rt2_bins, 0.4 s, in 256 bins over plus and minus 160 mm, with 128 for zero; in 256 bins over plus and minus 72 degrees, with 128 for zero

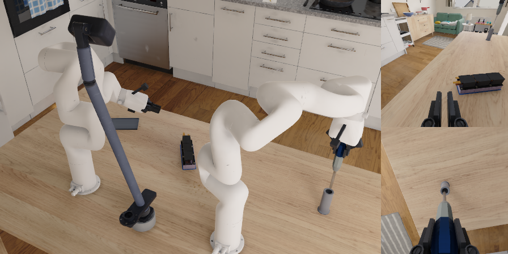R 381 -615 320, 0 -1 -100, 22 98 -1, 29. L 488 229 170, 39 -84 -38, -91 -42 0, 8. Camera -847 -647 1240, 71 37 -60, 46 -89 0

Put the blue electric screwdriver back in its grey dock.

0 128 131 85 128 128 128 255 128 128 128 128 128 128 229
